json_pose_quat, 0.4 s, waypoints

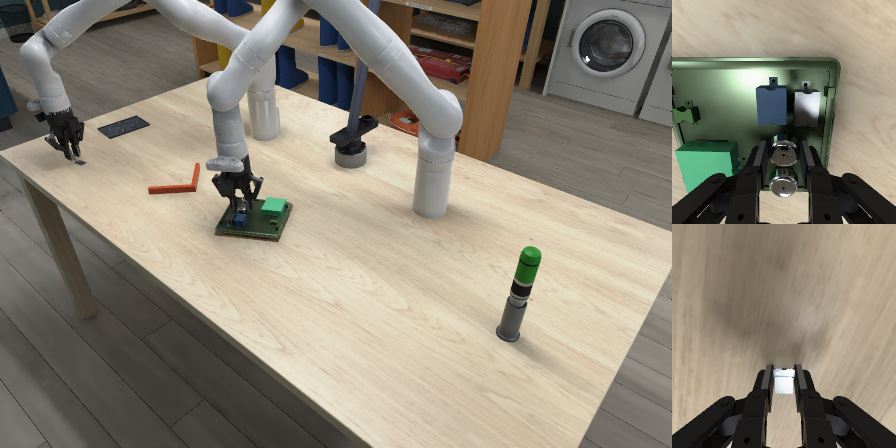R 573 -650 39, 0 -1 -100, -96 -28 0, 20. L 421 -26 50, -2 2 -100, 52 -86 -3, 31. Camera 1103 898 831, -60 -52 -61, -66 75 0
{"right": {"position": [0.573, -0.650, 0.039], "rotation": [0.005, 0.798, -0.602, 0.004], "gripper": 0.020}, "left": {"position": [0.421, -0.026, 0.050], "rotation": [0.013, -0.963, -0.269, 0.006], "gripper": 0.031}}

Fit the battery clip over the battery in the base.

{"right": {"rotation": [0.004, 0.796, -0.605, 0.002], "gripper": 0.000}, "left": {"position": [0.421, -0.026, 0.049], "rotation": [0.013, -0.964, -0.264, 0.006], "gripper": 0.041}}
